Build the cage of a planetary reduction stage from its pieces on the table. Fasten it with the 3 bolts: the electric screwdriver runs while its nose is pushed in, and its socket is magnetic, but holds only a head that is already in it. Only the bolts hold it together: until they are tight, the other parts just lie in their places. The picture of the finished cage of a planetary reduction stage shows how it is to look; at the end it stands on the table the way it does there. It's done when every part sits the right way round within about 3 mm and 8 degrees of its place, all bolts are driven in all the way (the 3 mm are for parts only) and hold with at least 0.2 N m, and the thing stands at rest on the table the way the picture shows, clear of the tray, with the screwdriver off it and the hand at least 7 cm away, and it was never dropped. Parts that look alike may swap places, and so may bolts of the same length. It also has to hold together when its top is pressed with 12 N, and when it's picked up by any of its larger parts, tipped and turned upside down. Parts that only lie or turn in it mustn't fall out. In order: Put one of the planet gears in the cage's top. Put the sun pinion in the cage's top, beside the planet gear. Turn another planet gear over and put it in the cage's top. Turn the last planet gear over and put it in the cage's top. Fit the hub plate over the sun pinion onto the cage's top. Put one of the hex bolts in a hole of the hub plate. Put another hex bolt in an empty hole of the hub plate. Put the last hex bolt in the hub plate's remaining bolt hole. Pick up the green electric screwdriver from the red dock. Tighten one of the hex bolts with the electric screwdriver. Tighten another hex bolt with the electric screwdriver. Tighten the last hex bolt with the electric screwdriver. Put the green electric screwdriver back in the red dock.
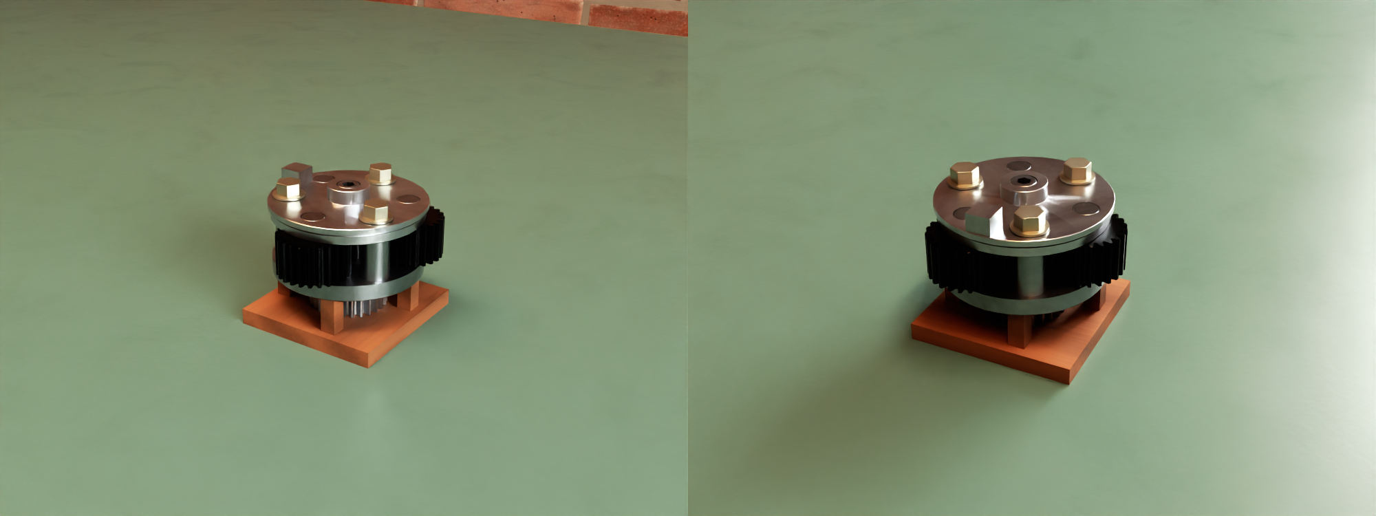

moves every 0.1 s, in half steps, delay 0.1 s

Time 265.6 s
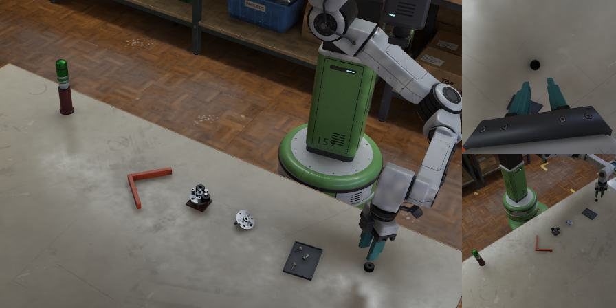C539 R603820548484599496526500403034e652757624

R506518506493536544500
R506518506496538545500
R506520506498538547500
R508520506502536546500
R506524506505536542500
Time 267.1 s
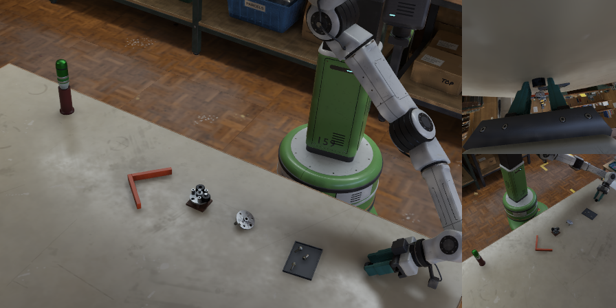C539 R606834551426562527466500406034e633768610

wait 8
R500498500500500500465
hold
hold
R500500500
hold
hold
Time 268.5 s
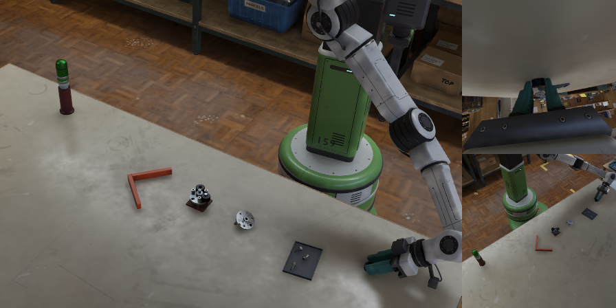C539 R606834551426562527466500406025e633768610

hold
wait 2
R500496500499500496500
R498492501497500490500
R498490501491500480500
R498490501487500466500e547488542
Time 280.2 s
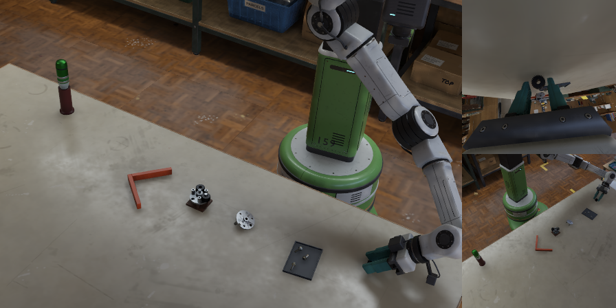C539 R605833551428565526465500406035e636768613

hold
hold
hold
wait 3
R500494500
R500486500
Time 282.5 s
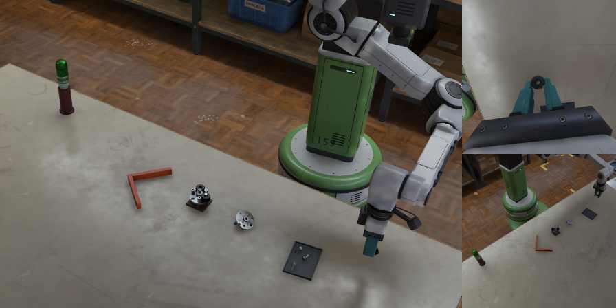C539 R604820551500600499466499406025e652748618

hold
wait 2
B499497500
B496492500
B493485500
B491477500
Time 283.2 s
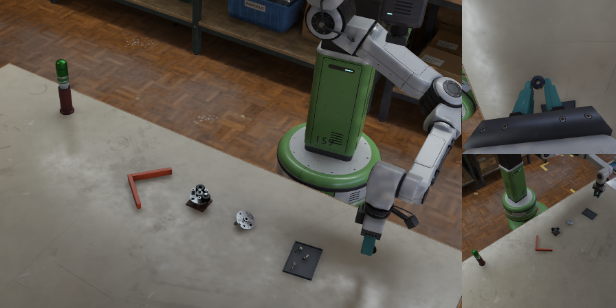C539 R602820554499600500466499406025e650749621

B488470500
B484464499
B482459499
B481454500
B479450500
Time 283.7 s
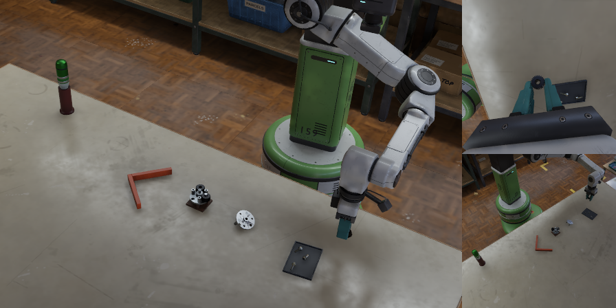C539 R583820572499600500465499406025e634749636

B477447500
B477446499
B477446499
B477447500
B478449500
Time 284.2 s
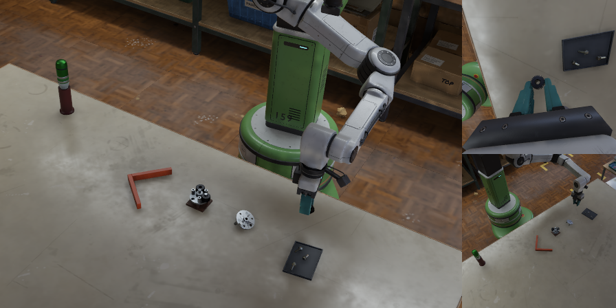C539 R563820592500600499465499406025e611749659

B480451499
B481455499
B483460500
B486466500
B489473500
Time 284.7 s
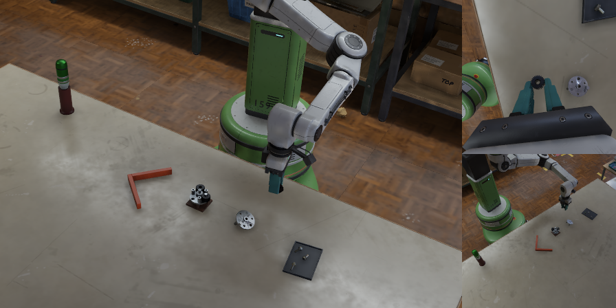C539 R544820610500600499465499406025e593748677

B491480500
B494488500
B498495500
hold
hold
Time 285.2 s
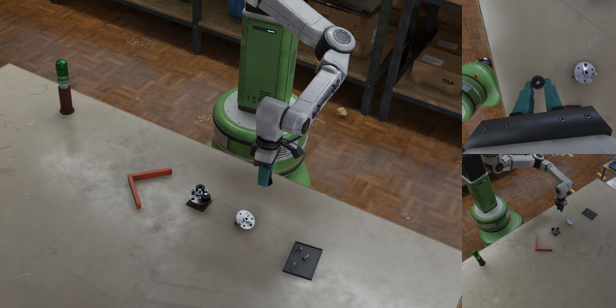C539 R540820615499600499465499406025e588748681

hold
hold
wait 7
R497498499
R489492497499496496500
R480484496498490492500
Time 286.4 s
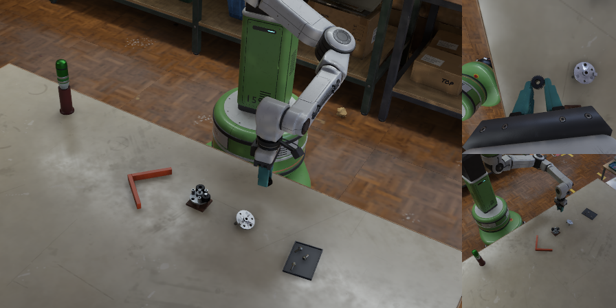C539 R539820614500600499466499406025e588748680

R467474494496484489500
R453468492495480485500
R441464487496476480500
R434466485497472476500
R430474485497470476500
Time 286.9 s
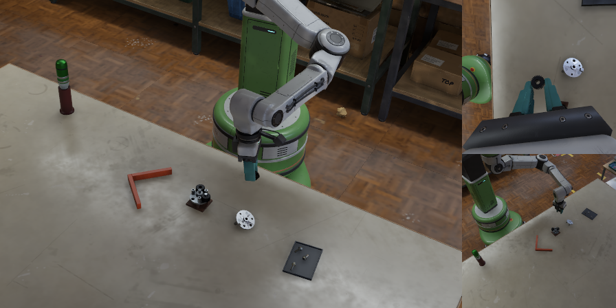C539 R527812612516599497485500401025e579744667

R428484485498470475500
R426492484500468475500
R425498482500468473500e392488425
R426500484502468472500e385472428
R427502483504468473500e379464436
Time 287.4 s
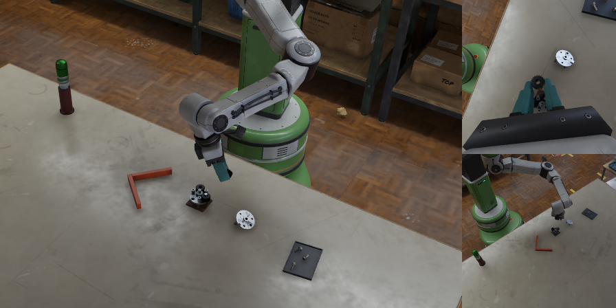C539 R508810607538592505514500401025e554741648

R427510483505468475500e372476448
R430520485505470477500e366490463
R432530484506472479500
R436536483507474481500
R446544488505478484500
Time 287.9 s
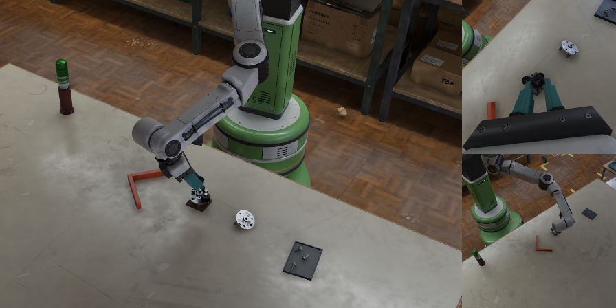C539 R488817602553581525542501409025e518740639

R458544493504482486500
R473542496503488491500
R487538500503494495500
R498528501
R503518501
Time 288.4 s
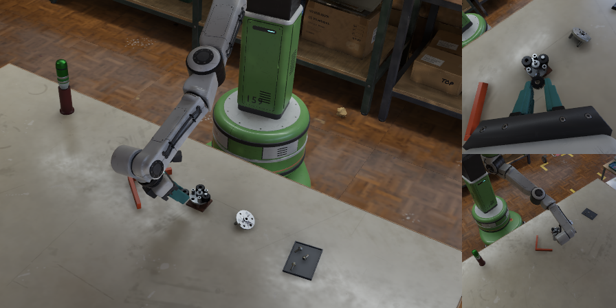C539 R483826602556577532549500413025e495747644

hold
hold
hold
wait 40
R501500502500498500500
R505502503500496500500
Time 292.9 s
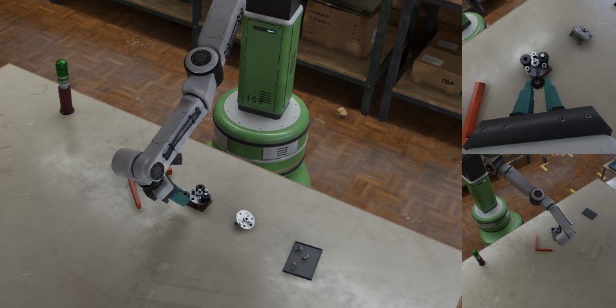C539 R483827602556577531549500413025e495748644

R510506505500496500500
R515508508500494500500
R518508509500492500500
R518508509
R515508508500496500500
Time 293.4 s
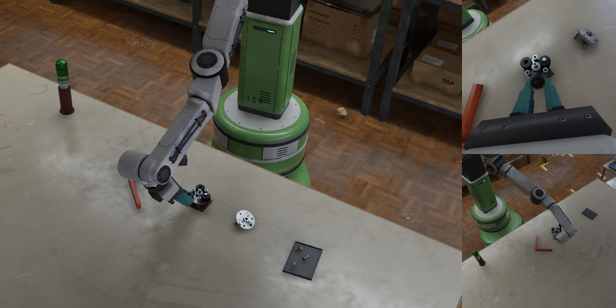C539 R487830604554577534554500416025e500749644

R510506505
R505502503
hold
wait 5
R500502500
R501504502
